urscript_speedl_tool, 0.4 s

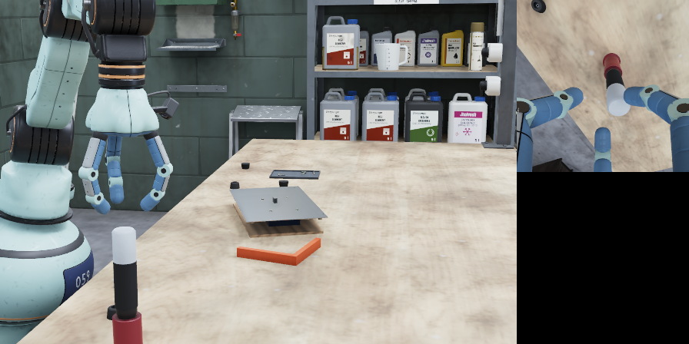R -183 239 944, -4 100 -2, 40 0 -92, 48, tips 0 -31 146, 28 16 146, -28 16 146. Base. Camera 1244, 0 21 98, 100 1 0

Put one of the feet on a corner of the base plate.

speedl(in_tool([0.024, -0.193, 0.018, 0.00, 0.03, 0.07]), a=5)
rq_move(239)
set_thumb([0.000, 0.024, -0.008])
set_index([-0.025, -0.015, -0.011])
set_middle([0.026, -0.015, -0.011])
set_base([0.000, 0.000, 0.000])
